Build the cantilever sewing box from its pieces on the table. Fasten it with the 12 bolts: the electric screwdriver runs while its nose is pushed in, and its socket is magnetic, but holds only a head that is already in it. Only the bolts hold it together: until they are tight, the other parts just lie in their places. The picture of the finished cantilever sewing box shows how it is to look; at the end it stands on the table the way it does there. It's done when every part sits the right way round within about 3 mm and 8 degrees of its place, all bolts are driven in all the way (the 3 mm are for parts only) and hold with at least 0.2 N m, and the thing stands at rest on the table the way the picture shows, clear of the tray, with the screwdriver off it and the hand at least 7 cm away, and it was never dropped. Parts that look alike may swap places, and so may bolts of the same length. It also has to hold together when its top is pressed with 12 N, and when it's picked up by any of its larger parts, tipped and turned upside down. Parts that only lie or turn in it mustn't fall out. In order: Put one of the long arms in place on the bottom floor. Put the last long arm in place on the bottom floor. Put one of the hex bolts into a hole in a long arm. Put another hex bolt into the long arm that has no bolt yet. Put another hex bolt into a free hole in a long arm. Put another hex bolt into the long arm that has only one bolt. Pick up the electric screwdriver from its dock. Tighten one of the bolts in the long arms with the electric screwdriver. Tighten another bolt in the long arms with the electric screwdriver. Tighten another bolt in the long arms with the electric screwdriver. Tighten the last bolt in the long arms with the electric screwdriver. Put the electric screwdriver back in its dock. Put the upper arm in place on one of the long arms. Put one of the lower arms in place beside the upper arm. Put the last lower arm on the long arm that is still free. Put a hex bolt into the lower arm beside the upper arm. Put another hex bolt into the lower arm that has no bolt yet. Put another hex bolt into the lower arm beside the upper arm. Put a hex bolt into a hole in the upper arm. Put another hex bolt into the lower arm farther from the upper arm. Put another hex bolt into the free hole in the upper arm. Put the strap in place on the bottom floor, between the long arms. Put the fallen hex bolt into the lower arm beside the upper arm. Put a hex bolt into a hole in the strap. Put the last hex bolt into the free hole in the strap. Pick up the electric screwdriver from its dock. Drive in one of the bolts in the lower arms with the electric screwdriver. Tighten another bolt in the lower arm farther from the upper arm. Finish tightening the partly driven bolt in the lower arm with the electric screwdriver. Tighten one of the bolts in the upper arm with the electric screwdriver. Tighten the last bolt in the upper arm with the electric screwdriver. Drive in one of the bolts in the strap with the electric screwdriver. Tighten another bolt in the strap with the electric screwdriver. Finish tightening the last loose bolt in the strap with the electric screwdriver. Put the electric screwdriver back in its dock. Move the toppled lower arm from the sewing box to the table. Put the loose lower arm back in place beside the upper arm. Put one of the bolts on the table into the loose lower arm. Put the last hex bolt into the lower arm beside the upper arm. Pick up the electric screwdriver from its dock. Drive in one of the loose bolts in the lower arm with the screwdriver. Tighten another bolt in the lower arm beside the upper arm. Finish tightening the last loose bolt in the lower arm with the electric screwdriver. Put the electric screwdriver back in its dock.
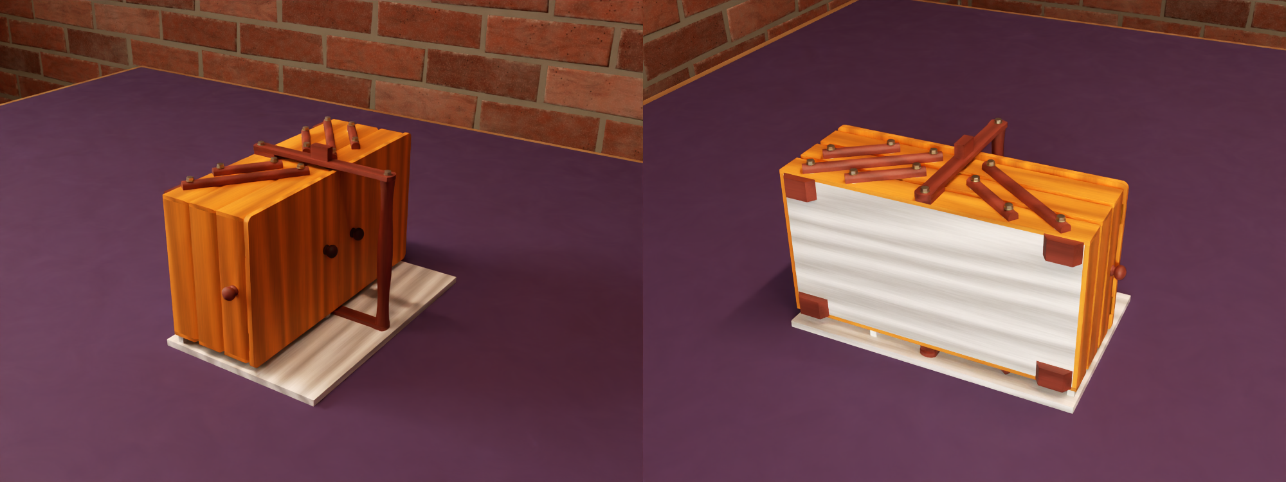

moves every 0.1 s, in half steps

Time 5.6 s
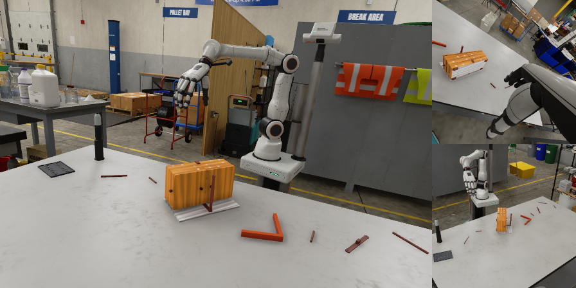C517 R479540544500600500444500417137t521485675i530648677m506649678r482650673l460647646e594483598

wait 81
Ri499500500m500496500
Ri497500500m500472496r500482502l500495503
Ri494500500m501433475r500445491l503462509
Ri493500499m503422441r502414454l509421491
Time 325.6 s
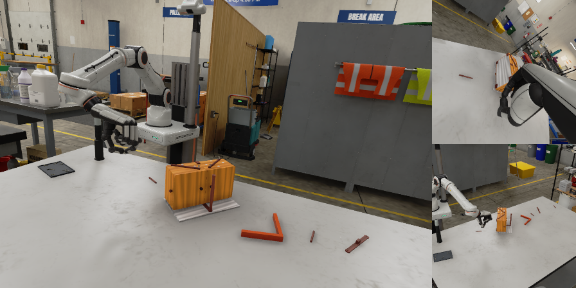C517 R423581464518596480597487521000t524555655i526576657m509562601r486558589l470556581e401494562

R591476474481480501500
R595476477481480501500
R596478481483482502500
R593482483483482502500
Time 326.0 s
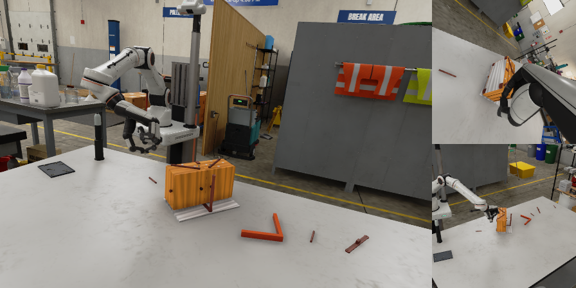C517 R447576458520593469592493538000t524555655i526576657m509562601r486558589l470556581e410494561

R588488486484484500500
R585492491484486500500
R575496497486486498500
R564500500488488499500
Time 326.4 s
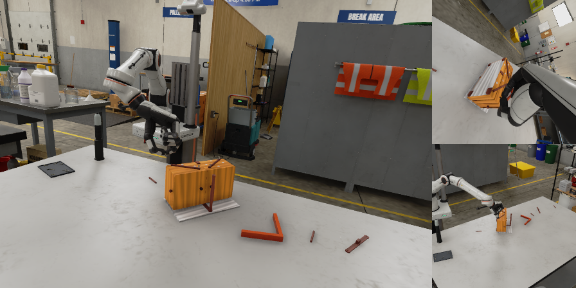C517 R465575455523589462587499549000t524555655i526576657m509562601r486558589l470556581e418495560

R548508500492490498500
R533514500494494498500
R516518502496496499500
R505516505
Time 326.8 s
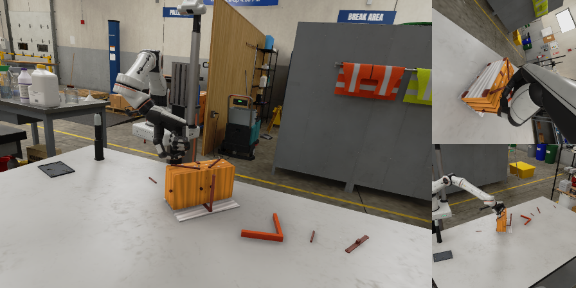C517 R471578454525588460585500553000t524555655i526576657m509562601r486558589l470556581e422496559

R499510504
R497504503
hold
hold
hold
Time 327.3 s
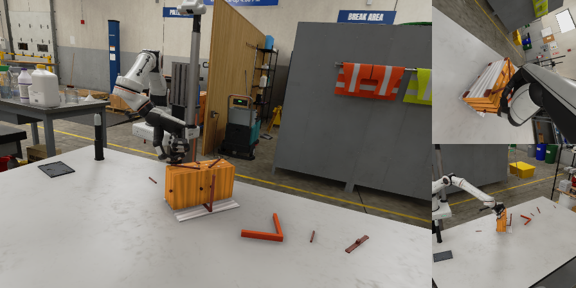C517 R471580455525588459585500553000t524555655i526576657m509562601r486558589l470556581e422497559

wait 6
R498498506
R498502514
R494504521
R495504519
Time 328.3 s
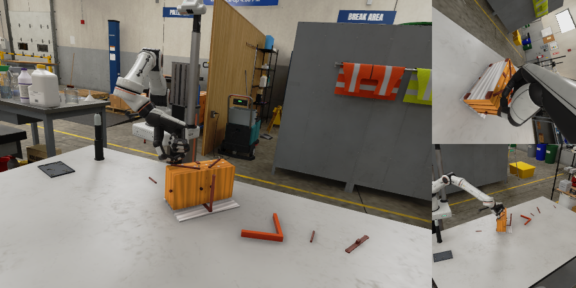C517 R471581457525588459585500553000t524555655i526576657m509562601r486558589l470556581e421494561

R496506514
hold
R499502504
hold
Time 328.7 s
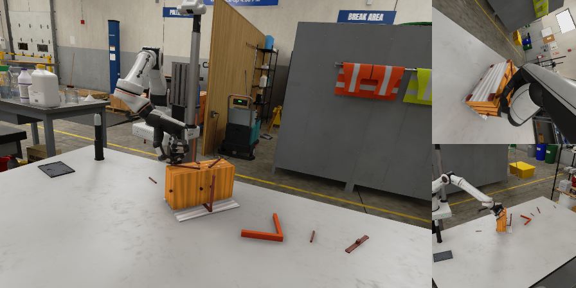C517 R470582458525588459585500553000t524555655i526576657m509562601r486558589l470556581e421493561

hold
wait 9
R499498502
R501500502
R501502502
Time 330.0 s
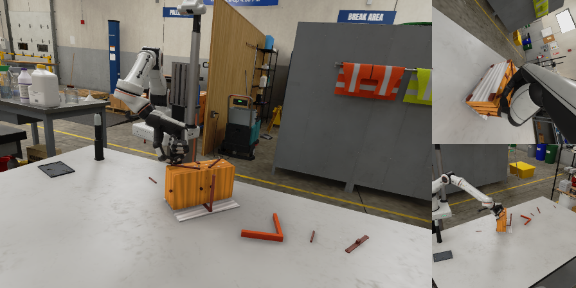C517 R470582458525588459585500553000t524555655i526576657m509562601r486558589l470556581e421494561

hold
hold
R501498502
R501498502498500499500
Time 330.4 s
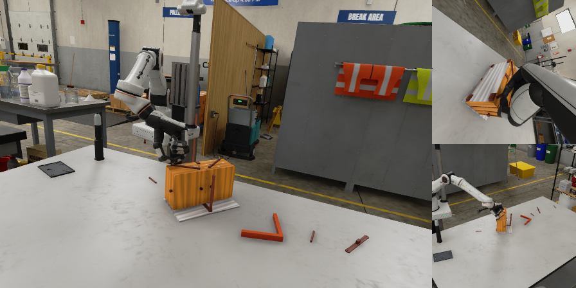C517 R471583458525588459585500553000t524555655i526576657m509562601r486558589l470556581e421494561

R499498502495500497500
R497496505491500494500
R495496505487500493500
R497498505486500492500
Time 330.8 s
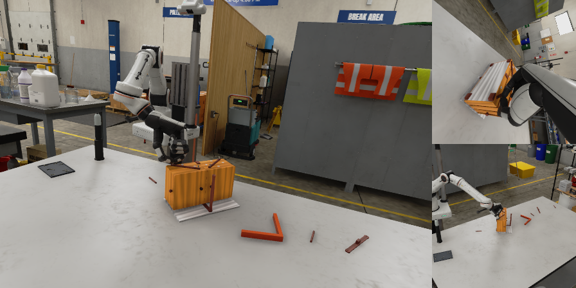C517 R471583458528584454585500553000t524555655i526576657m509562601r486558589l470556581e420491563

R498498506486500490500
R498498506486500490500
R498498506486500492500
R498498506486500492500
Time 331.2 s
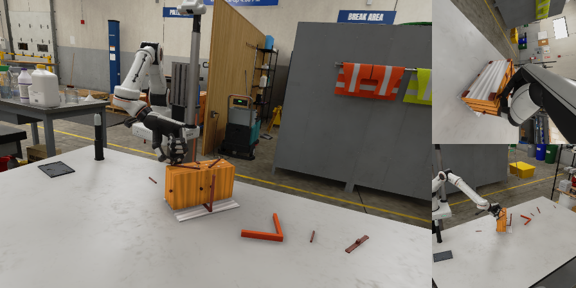C517 R471582458534577445585500553000t524555655i526576657m509562601r486558589l470556581e419487566

R498498508486500492500
R496498507488500491500
R497498505488500491500
R497500505486500492500
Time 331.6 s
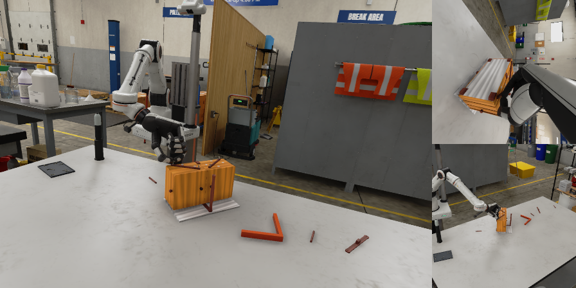C517 R470582459538568438585500552000t524555655i526576657m509562601r486558589l470556581e417485568

R498500506486500492500
R497500505486500490500
R497500505486500490500
R496500507484500492500
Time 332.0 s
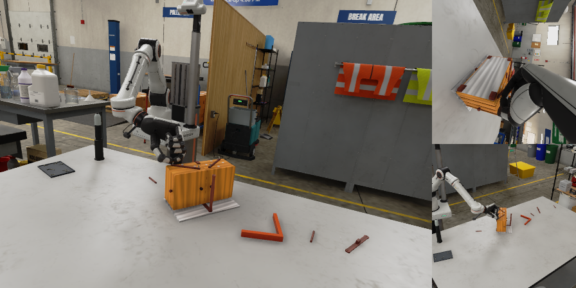C517 R470582459542558431585500552000t524555655i526576657m509562601r486558589l470556581e416484570

R498500506486500492500
hold
hold
hold
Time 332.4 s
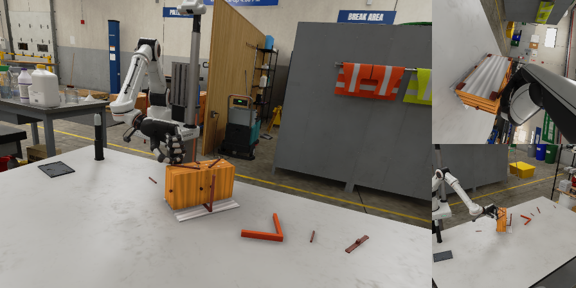C517 R470582459544552427585500552000t524555655i526576657m509562601r486558589l470556581e415484570

hold
hold
R499498504498500499500
R498500506491498494500
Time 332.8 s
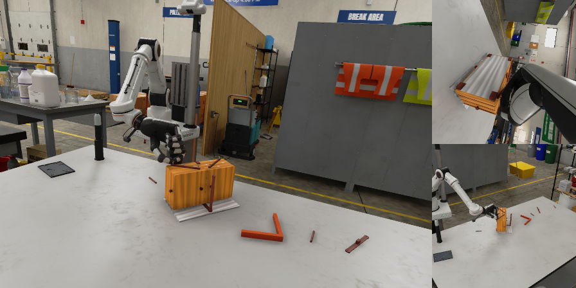C517 R470582459544552427585500552000t524555655i526576657m509562601r486558589l470556581e415484570

R497502505486498490500
R495504503487500493500
R497502503491500496500
R499498502
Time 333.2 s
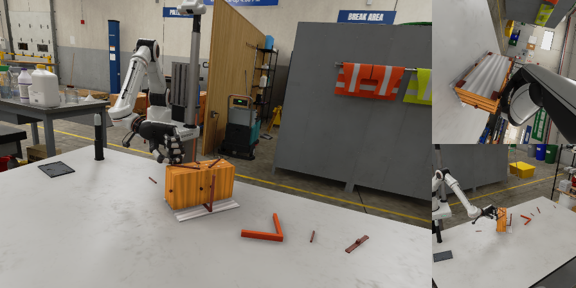C517 R470583459547543423585500553000t524555655i526576657m509562601r486558589l470556581e414485569

hold
hold
hold
hold
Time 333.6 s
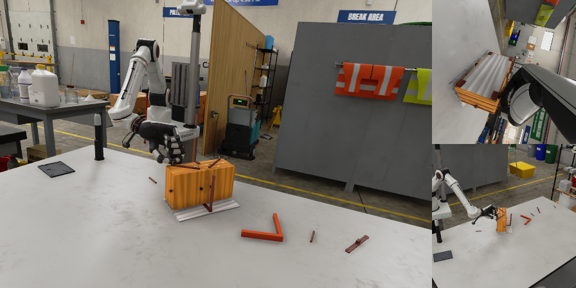C517 R470583459548543423585500553000t524555655i526576657m509562601r486558589l470556581e414485569

Rt500501500
Ri500499500
Rt500499500i500501500
Rt500498500i500502500
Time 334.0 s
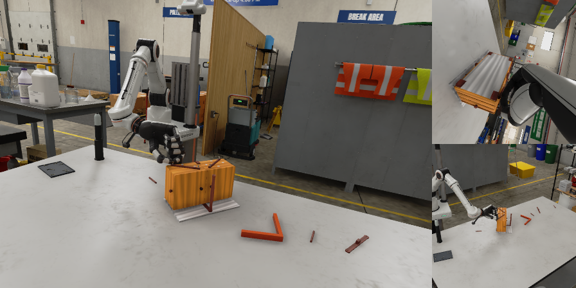C517 R470583459548543423585500553000t524555655i526576657m509562601r486558589l470556581e414485569

Rt500497500i500503500
Ri499504500m500500502r500500502l500500501
Rt500499500m500500503r500500503l500499502
Rm500500503
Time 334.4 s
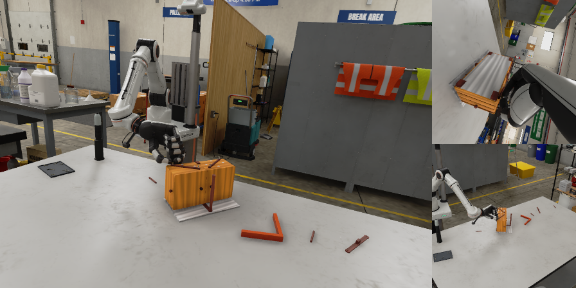C517 R470583459548543423585500553000t524552655i526580657m509562603r486558591l470556583e414485569

Rm500500502r500499503l500499502
R498496506m500500502
R498494508
R496494509
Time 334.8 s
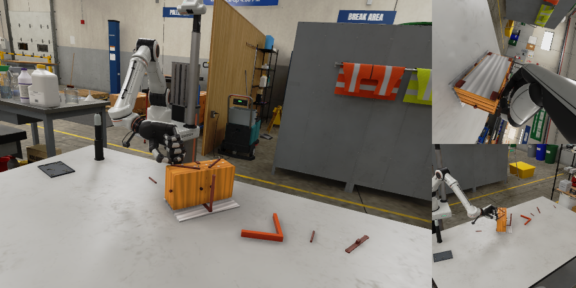C517 R469582460548543423585500553000t524552655i526581657m509561605r486557594l470555584e414484569

R496494509
R496494507
R496492507502500501500
R499490504513500507500
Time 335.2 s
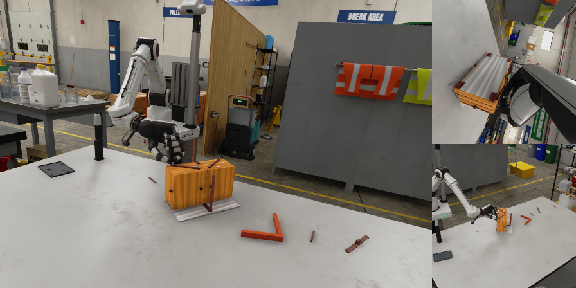C517 R469581461547543423585500553000t524552655i526581657m509561605r486557594l470555584e414483570

R502486499523500514500
R503484495527500517500
R503486495528500518500
R503488495528500518500
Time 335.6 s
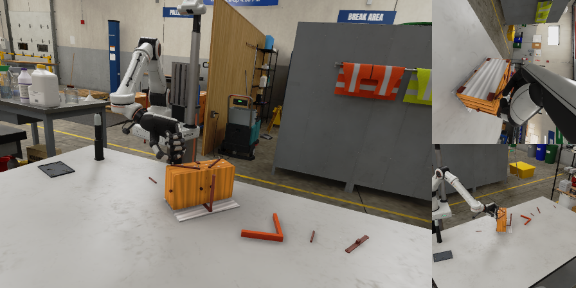C517 R469580460540565435585500553000t524552655i526581657m509561605r486557594l470555584e416483571

R503488497527500517500
R505488497527502517500
R505488495528502518500
R505488495528500518500
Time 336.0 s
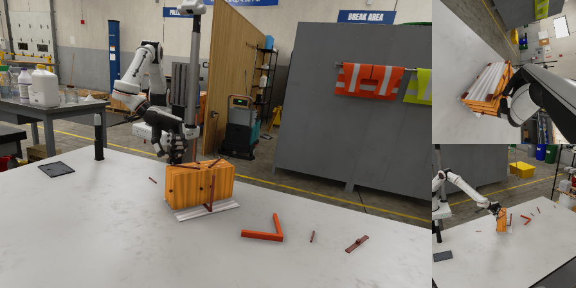C517 R469579460532580449585500553000t524552655i526581657m509561605r486557594l470555584e419486567

R503490495527500517500
R503490495527502517500
R505492495527502515500
R505492495527500515500
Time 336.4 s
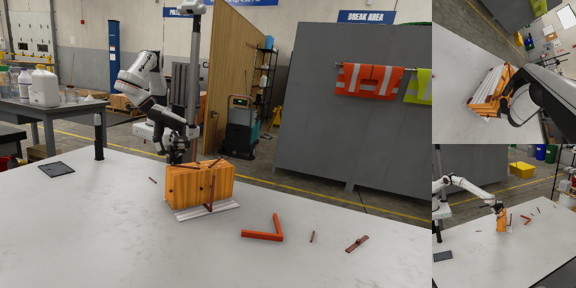C517 R470578459519593470585500553000t524552655i526581657m509561605r486557594l470555584e422496559

R503494497525500517500
R502496499516500510500
hold
hold
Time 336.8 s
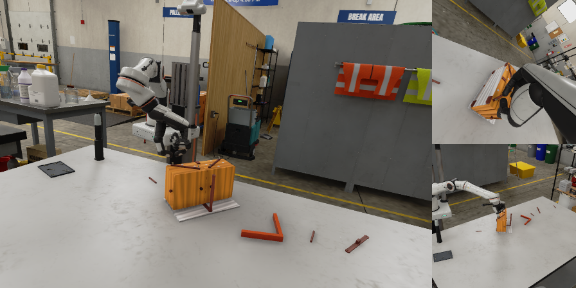C517 R470577459513597479585500553000t524552655i526581657m509561605r486557594l470555584e425508553

hold
hold
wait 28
R490494506
R475490508500498500500
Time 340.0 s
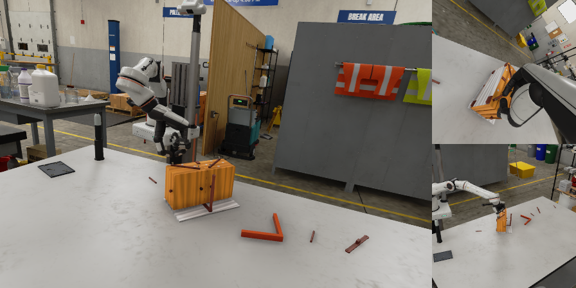C517 R469577459513597479585500553000t524552655i526581657m509561605r486557594l470555584e424507553

R458488510500496500500
R448494511500492500500
R434496514500492500500
R423498517500490500500
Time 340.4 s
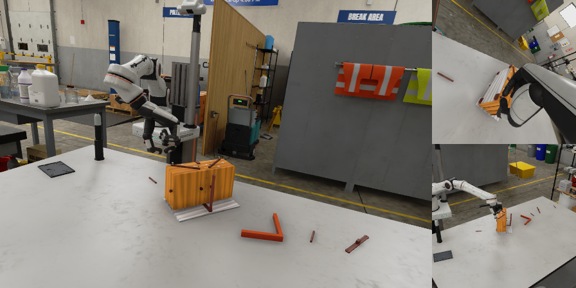C517 R458576461514597479582500557000t524552655i526581657m509561605r486557594l470555584e419505554

R410500520501490498500
R403504523499490498500
R398504525499488498500
R402500526497488495500
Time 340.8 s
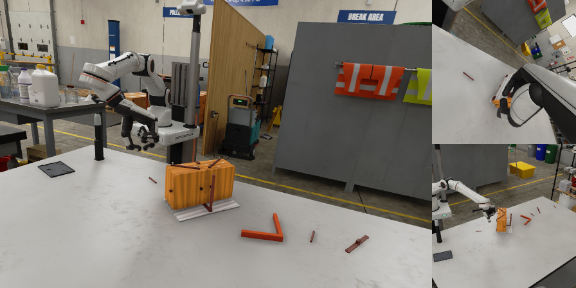C517 R437576465518596479577499563000t524552655i526581657m509561605r486557594l470555584e410502556

R402502528497488495500
R401504532497488495500
R403504533496490493500
R400504536494490492500
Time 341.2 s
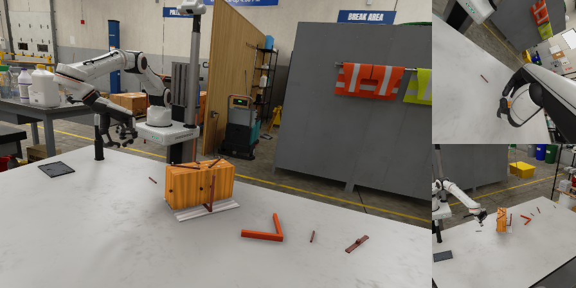C517 R416577471526594477572498570000t524552655i526581657m509561605r486557594l470555584e400500559

R401506539492492492500
R403506539492492492500
R402506543492492492500
R401504547490494489500
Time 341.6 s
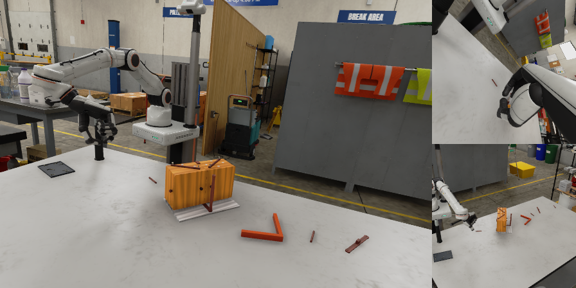C517 R395579479534590472567498574000t524552655i526581657m509561605r486557594l470555584e390497563

R405504550488496489500
R408506553488496489500
R413506556486496490500
R413506558486498490500
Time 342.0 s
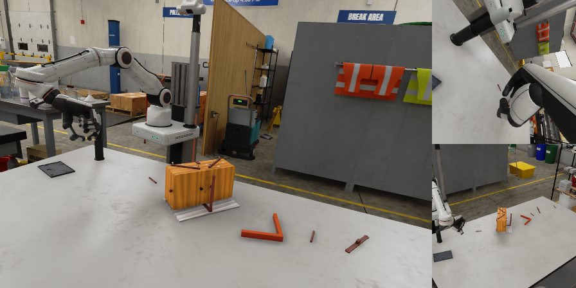C517 R375580490543583464564500577000t524552655i526581657m509561605r486557594l470555584e379496570

R418506563486500490500
R422508569486502490500
R429508575486502490500
R430508579486502490500
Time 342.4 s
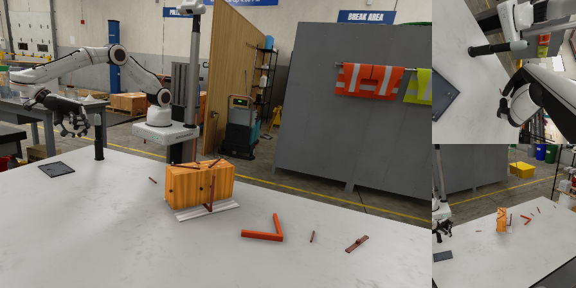C517 R357581504550574454565503576000t524552655i526581657m509561605r486557594l470555584e370493579

R438508581486504490500
R446510587486506490500
R456512592486506490500
R462512598488506491500
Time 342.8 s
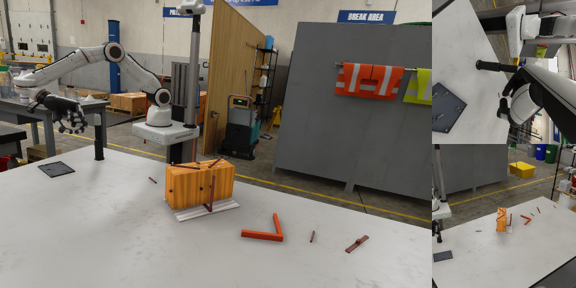C517 R345583522553563443569507572000t524552655i526581657m509561605r486557594l470555584e363490590

R474512599490506491500
R486510602490508489500
R499508601490508489500
R507510601492506490500
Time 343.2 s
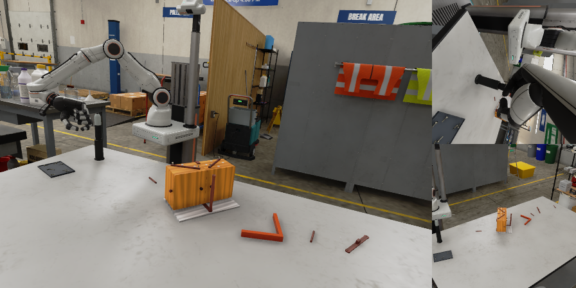C517 R341585544554553434574508567000t524552655i526581657m509561605r486557594l470555584e359486602

R518508598493506488500
R529502596493506488500
R538498586495504488500
R542496577495504488500
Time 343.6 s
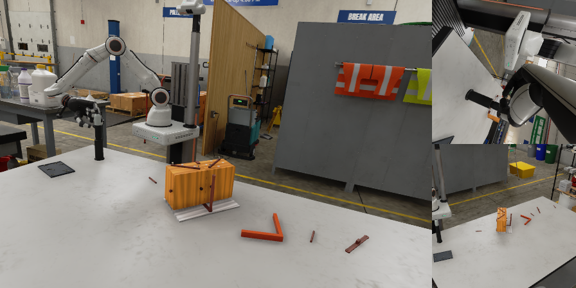C517 R347586564554543428578505562000t524552655i526581657m509561605r486557594l470555584e359481613

R546496563497502489500
R545496549498502491500
R541496533498500491500
R533494523500498494500
